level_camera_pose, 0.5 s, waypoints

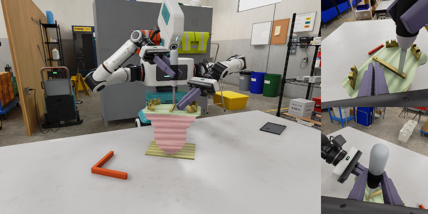R 60 92 828, 61 55 -57, -68 1 -73, 32. L 80 214 774, -70 49 -52, -60 0 80, 4. Base. Camera 409, 0 27 96, 100 0 0
R515523457561555443432501427032 L520554444430549448440500580004 B500500500

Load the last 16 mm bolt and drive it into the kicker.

R515522457561556444431501427000 L520555444430550448440500580007
